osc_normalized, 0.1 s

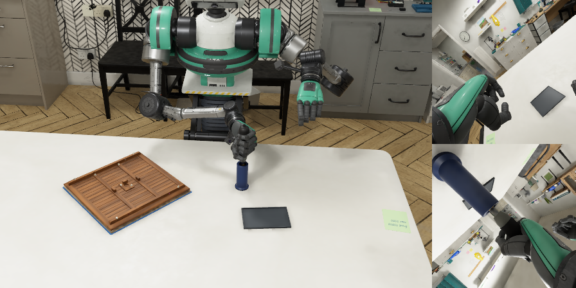R 563 105 173, 93 -36 -1, 35 92 -18, 0, tips 36 65 102, 20 38 69, 6 36 70, -9 30 67, -21 28 66. L 557 301 284, 27 -3 -96, -96 10 -28, 5, tips 17 -33 107, 18 -61 108, 6 -43 74, -10 -40 66, -21 -39 59. Base. Camera 1855 156 1027, -84 -7 -53, -9 100 0

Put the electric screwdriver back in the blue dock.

[0.001, 0.000, -0.023, 0.000, 0.000, 0.000, 1.00, 0.000, 0.000, 0.000, 0.000, 0.000, 0.000, 0.000, 0.000, 0.000, 0.000, 0.000, 0.000, 0.000, 0.000, 0.000, 0.000, 0.000, 0.000, 0.000, 0.000, 0.000, 0.89, 0.000, 0.000, 0.000, 0.000, 0.000, 0.000, 0.000, 0.000, 0.000, 0.000, 0.000, 0.000, 0.000, 0.000, 0.000, 0.000, 0.000, 0.000]
